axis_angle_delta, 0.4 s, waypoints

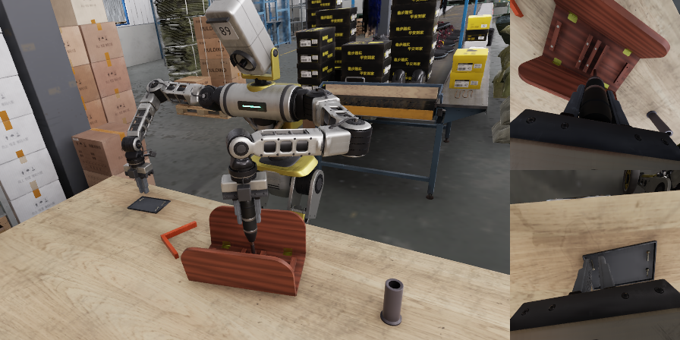R 295 -466 803, 0 0 -100, -17 99 0, 14. L 482 208 964, 0 0 -100, -52 86 0, 38. Base. Camera 1087 664 1462, -74 -52 -43, -53 84 -10

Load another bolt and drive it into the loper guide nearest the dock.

right position: 0.0 0.0 0.0
left position: 0.0 0.0 -0.8; gripper: 0.0
base: 0.0 0.0 0.0
